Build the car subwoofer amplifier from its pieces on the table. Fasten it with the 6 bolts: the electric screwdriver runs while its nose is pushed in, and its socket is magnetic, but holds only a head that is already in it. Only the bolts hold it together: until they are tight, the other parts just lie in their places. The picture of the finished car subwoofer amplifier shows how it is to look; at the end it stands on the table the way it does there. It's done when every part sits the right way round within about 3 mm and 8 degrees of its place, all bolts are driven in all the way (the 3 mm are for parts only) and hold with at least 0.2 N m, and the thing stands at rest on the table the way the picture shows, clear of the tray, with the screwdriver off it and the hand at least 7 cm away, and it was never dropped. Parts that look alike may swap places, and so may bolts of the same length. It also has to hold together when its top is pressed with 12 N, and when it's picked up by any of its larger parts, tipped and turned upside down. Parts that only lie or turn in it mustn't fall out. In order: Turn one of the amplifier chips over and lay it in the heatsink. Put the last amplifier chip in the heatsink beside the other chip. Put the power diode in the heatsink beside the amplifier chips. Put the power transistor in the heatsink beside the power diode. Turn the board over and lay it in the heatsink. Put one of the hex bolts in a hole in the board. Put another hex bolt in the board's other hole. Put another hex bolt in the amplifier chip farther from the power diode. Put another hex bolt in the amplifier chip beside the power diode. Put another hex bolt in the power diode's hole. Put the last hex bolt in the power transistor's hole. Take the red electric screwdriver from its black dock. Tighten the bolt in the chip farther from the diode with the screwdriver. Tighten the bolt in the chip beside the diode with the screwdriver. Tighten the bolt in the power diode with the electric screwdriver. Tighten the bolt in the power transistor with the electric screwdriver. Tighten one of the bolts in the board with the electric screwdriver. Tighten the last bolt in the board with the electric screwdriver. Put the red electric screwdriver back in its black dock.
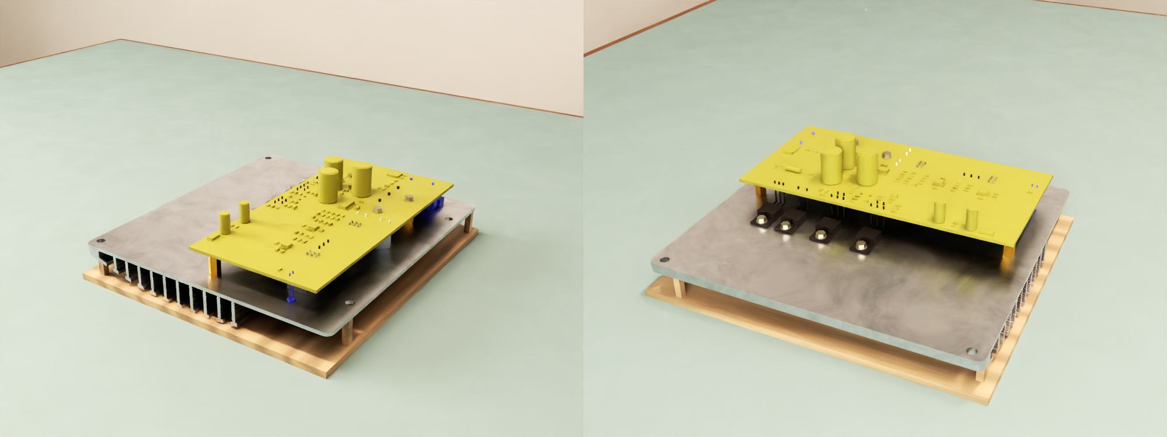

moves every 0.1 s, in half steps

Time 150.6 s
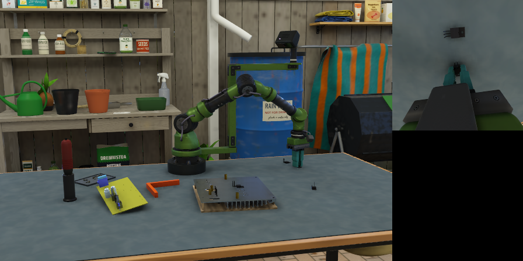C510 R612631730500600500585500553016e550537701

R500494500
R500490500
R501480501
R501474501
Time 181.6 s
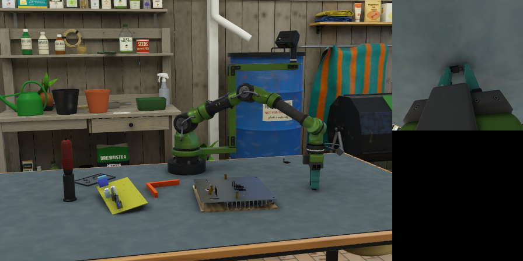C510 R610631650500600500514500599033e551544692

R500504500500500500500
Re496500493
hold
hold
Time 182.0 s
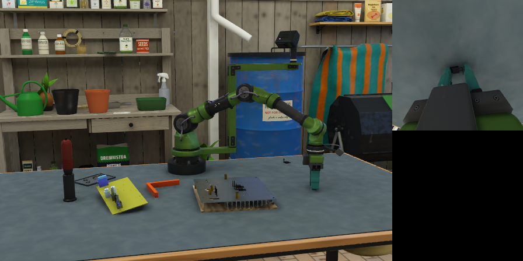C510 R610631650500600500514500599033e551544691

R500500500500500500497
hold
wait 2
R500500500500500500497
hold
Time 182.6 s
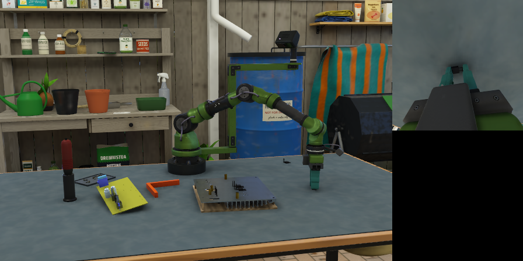C510 R610631650500600500514500599027e551544691

R500498500500500500497
hold
R500500500500500500497
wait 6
R500498500
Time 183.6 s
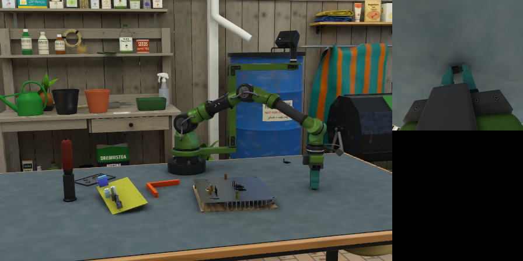C510 R610631650500600500514500599024e551544691

R499492501
R499484501
R500476500
R500474500
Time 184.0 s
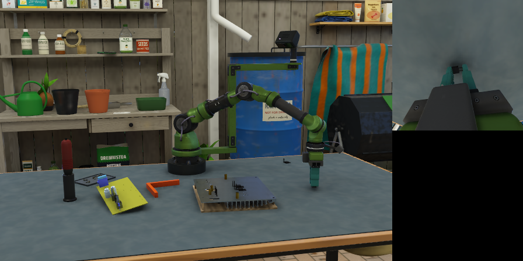C510 R610628650500600500514500599024e550542692

R500480500
R501488499
hold
hold
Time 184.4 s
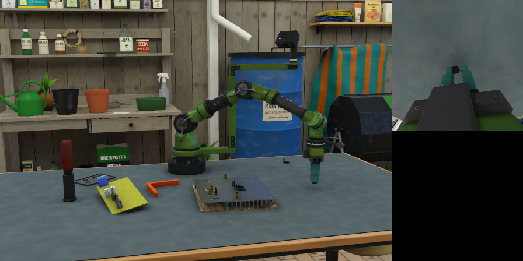C510 R610625650500600500514500599024e550541692

hold
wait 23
R499494499500498500500
R496486499500494500500
R490476496500488500500
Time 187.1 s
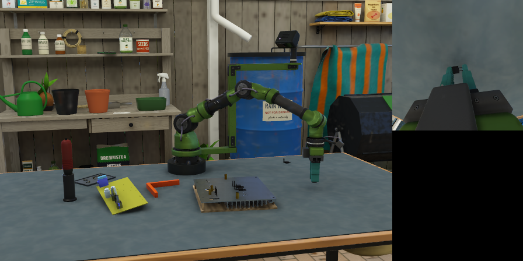C510 R610624650500600500512500599024e549541692

R484468493500480500500
R477460489500474500500
R469458486500468500500
R462460479501464501500
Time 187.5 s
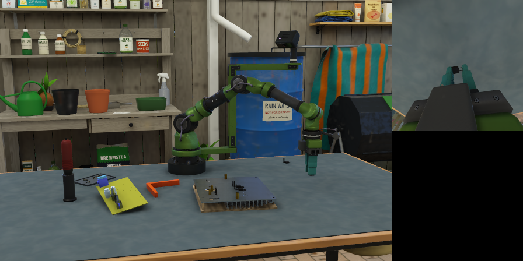C510 R605615648500600499493501600024e545534691

R455466472501464501500
R449474469500464500500
R442478465500464500500
R440482469500464500500
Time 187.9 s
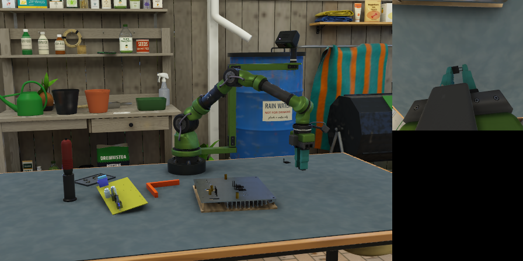C510 R594609641500600500466500594024e537527689

R442484473500464500500
R439488473500464500500
R435492469501464501500
R435496466500464503500
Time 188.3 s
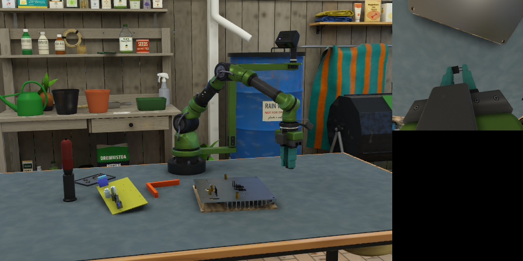C510 R580607635500600500442500581024e528522686

R438498469500464500500
R438498469500464500500
R438498466500464500500
R440500466500464500500
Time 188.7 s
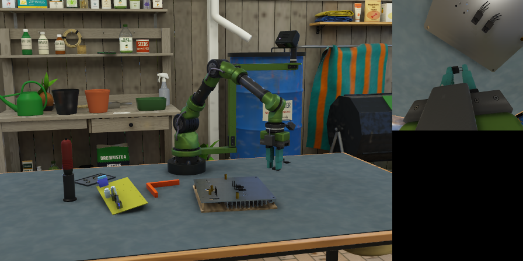C510 R567606628500600500422500562024e521519683

R440504466501464501500
R439508468501464501500
R442508471500464500500
R445508471499464501500
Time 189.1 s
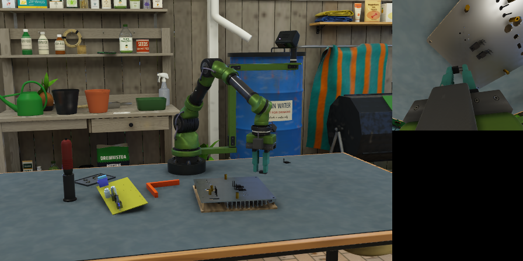C510 R554607621500600500408500539024e514518680

R446508472499464501500
R450510476500462500500
R453512479500462500500
R460516480500466500500
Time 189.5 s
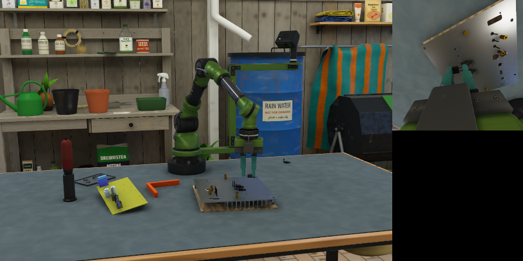C510 R544609616500600500401500515024e509518677

R469520483500470500500
R477528489500476500500
R486534494500482500500
R493536499500488500500
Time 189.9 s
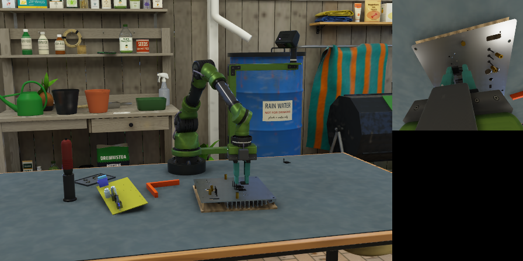C510 R537616613500600500400500492024e507520673

R497532500
R500524500
R501514499
R501508499
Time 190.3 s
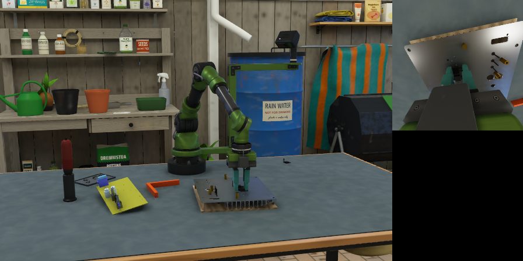C510 R537621613500600500401500490024e507522671

hold
hold
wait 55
R500504500
R500506500
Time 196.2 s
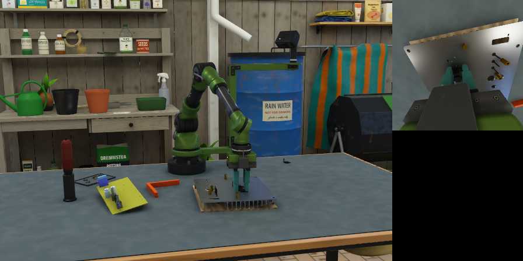C510 R537622613500600500401500490024e508522671

R500506500
R500506500
hold
R501504501
